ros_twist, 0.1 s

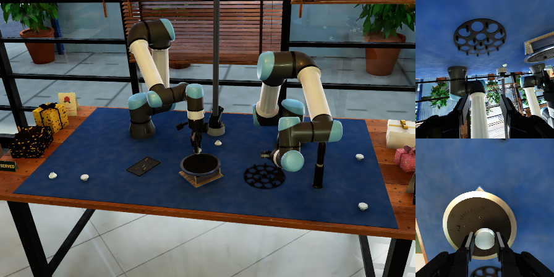R 407 -13 900, 10 1 -99, -99 5 -10, 36. L 525 342 959, -85 -28 -44, 25 -96 12, 53. Camera 2000 386 1867, -85 -19 -49, -19 98 -4

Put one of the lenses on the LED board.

right_twist: {linear: {x: -0.004, y: 0.007, z: -0.089}, angular: {x: 0.00, y: 0.25, z: -0.13}}
right_gripper: {position: 0.020}
left_twist: {linear: {x: 0.024, y: 0.122, z: -0.041}, angular: {x: 0.01, y: -0.35, z: -0.08}}
left_gripper: {position: 0.053}
